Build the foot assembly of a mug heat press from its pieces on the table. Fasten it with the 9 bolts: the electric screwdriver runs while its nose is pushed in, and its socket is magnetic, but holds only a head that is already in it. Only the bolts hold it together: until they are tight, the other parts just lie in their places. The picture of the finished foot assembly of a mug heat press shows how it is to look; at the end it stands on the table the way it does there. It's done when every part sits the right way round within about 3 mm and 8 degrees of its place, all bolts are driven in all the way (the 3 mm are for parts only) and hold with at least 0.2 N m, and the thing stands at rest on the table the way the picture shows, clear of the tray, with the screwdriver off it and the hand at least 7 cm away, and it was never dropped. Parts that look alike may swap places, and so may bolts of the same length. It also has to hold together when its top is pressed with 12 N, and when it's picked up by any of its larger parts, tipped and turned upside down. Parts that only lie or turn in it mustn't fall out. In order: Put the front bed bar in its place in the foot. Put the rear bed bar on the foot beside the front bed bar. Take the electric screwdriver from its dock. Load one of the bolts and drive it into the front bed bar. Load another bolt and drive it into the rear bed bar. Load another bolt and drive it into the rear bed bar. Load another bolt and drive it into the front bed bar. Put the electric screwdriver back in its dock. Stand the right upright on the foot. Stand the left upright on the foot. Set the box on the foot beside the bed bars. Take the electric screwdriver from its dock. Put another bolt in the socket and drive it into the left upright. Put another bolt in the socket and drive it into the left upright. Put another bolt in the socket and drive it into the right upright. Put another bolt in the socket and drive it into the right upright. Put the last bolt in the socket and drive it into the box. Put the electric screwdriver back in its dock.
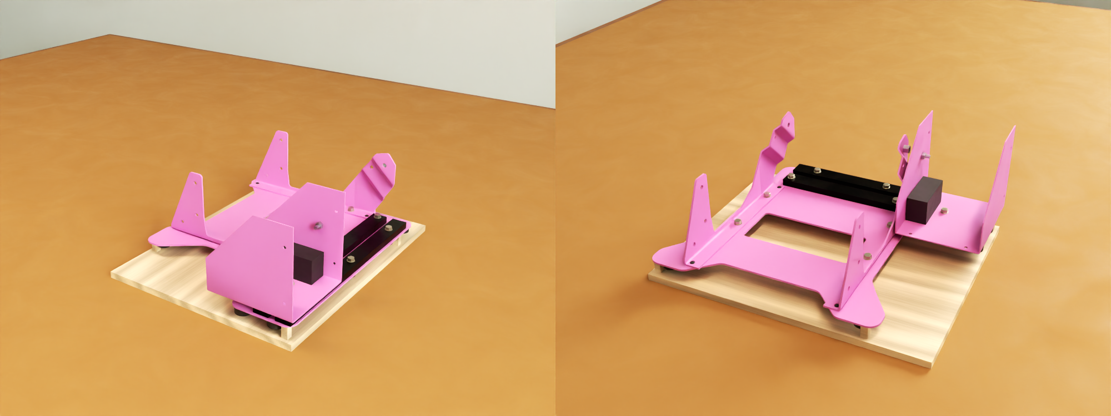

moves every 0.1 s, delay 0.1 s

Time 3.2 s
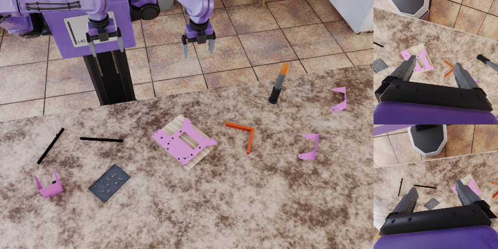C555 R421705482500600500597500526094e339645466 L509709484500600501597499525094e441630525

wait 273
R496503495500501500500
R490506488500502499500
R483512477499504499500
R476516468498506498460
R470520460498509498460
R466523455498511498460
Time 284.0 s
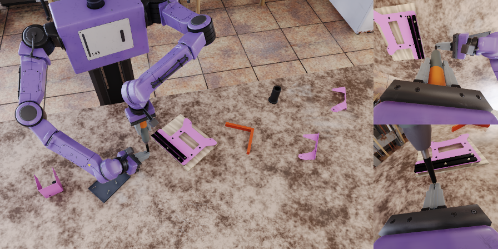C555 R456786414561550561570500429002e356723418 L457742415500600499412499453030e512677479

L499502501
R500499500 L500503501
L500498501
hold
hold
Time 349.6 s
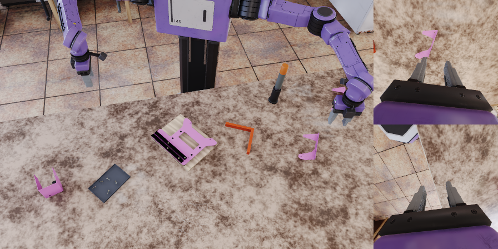C555 R395740477499600500512500401050e375683558 L645750426501600500598499478044e632690509

L496559506499513500500
L497553505499510500500
L498546503499508500500
L499539502
L500532500
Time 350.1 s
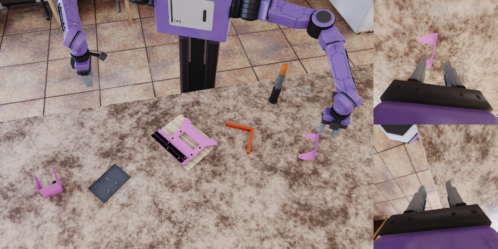C555 R395740477499600500512500401050e375683558 L644771428501600500594499465044e631692508

L500523500500501500500
L500514500
L500506500
hold
hold
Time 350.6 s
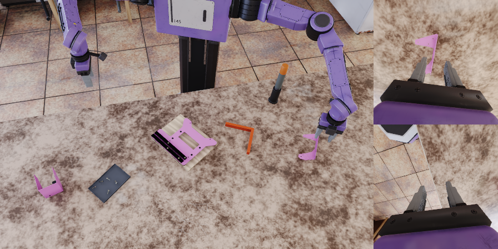C555 R395740477499600500512500401050e375683558 L644777428501600500593499464044e630693506

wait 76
L499505500500500500482
L497515499
L496525499501499500500
L496533499
L497534499501499500500
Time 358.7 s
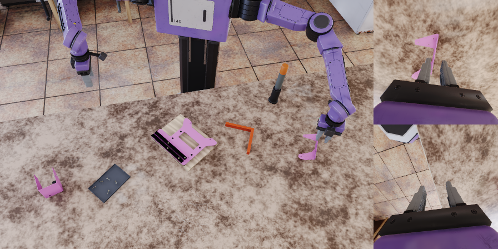C555 R395740477499600500512500401050e375683558 L643782428501600500593499464026e629694502

L499530500
L500521501
hold
hold
hold
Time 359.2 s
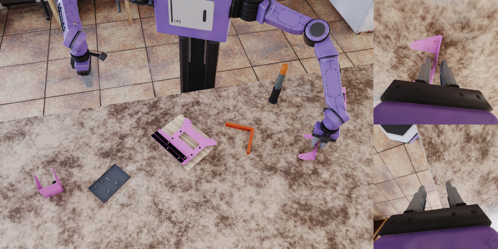C555 R395740477499600500512500401050e375683558 L642791428501600501594500465026e626696499

hold
L500500500500500500474
hold
hold
hold
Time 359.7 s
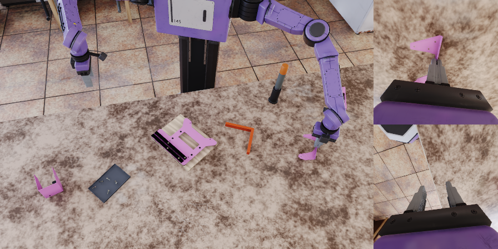C555 R395740477499600500512500401050e375683558 L642791428501600501594500465001e626696499

L500495500
L499487500
L499478500
L500470501
L500468501
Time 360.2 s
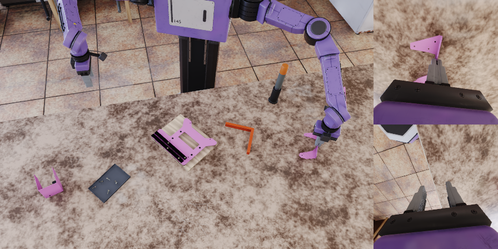C555 R395740477499600500512500401050e375683558 L642786428501600501594499465001e628694501

L500470501
L500477500
hold
hold
L500498500
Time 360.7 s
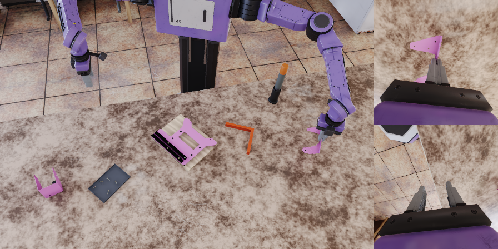C555 R395740477499600500512500401050e375683558 L642778428501600501594499465001e630693505

hold
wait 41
R505500500500502501500 L500494500
R515500498499505502500 L499484500
R529499495497511504500 L491474500500500501500
R542499492495517506500 L478467501499501503500
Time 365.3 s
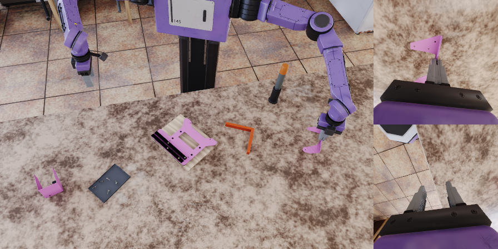C555 R397740477498600500510500400050e375682557 L642775428501600501594499465001e630692506

R553499489492523507486 L461469501499502506500
R561499487489529508500 L446475500499503509500
R565499485485533506500 L435484500499503512500
R566498485482536504500 L429490500499504514500
R564498484479538501500e516497461 L426494501499504515500
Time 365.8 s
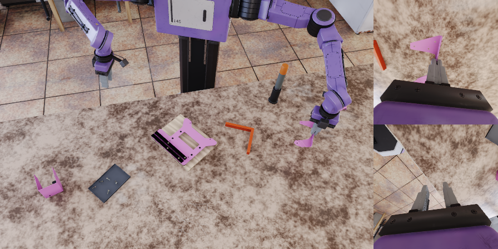C555 R416739472487599492480489403036e378678547 L627765428493600499593506463001e632692510

R562498485477538497500 L424494500500505517500
R560499485477537493500 L423494501501505518500
R559499486476535488500 L424493501502505519500
R559499486477534484500 L425493502503505519500
R559498486478532480500 L426493501504505519500
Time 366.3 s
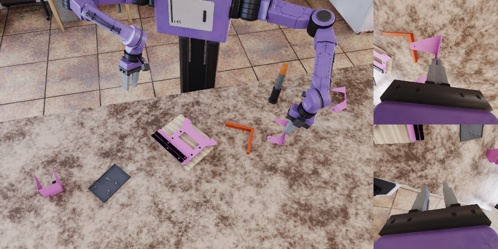C555 R443739466481593470432465436036e386678529 L595763428470595501586528457001e630691506

R558497486480531476500 L426494502505505519500
R558497486481530473500e515523474 L426494502506505519500
R557498487483528470500 L426493503507505519500e482500473
R557498488486527468500 L426492503508505519500
R557499488489525466500 L426492503508504518500
